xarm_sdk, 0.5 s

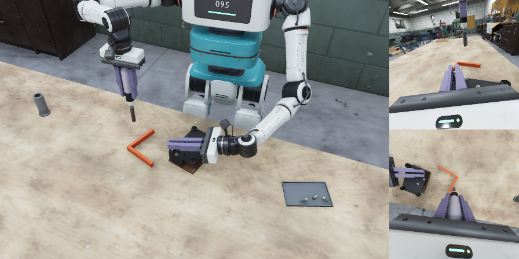R 469 -233 236, -1 0 -100, -3 -100 0, 30. L 520 -70 89, 7 -98 -19, -100 -7 0, 8. Base. Camera 1271 244 918, -70 -22 -68, -29 96 -1
right.set_servo_cartesian([469.2, -233.3, 236.5, 180.0, 0.3, -1.6])
right.set_gripper_position(196)
left.set_servo_cartesian([519.5, -70.0, 88.8, 179.5, -79.2, -85.5])
left.set_gripper_position(53)
base.move(0.0, 0.0, 0.0)

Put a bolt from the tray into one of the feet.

right.set_servo_cartesian([469.0, -233.0, 237.3, 179.9, 0.3, -1.6])
right.set_gripper_position(3)
left.set_servo_cartesian([518.2, -67.6, 79.2, 179.7, -79.2, -85.6])
left.set_gripper_position(0)
